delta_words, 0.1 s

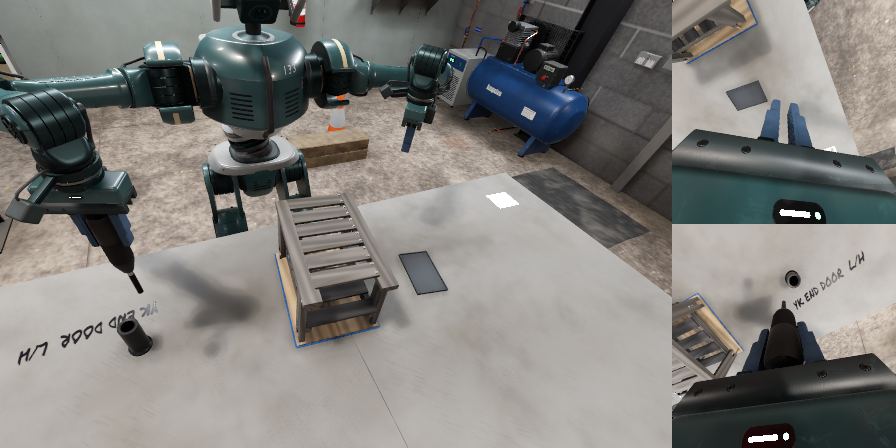R -332 419 368, 0 100 1, -99 0 -12, 37. L 231 414 758, 0 100 0, 32 0 95, 12. Base. Camera 735, 7 69 72, 99 -10 0

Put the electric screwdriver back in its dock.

R left 25 down 16 near 29 tipnear 1 cw 2 close 36 L right 0 B500500500
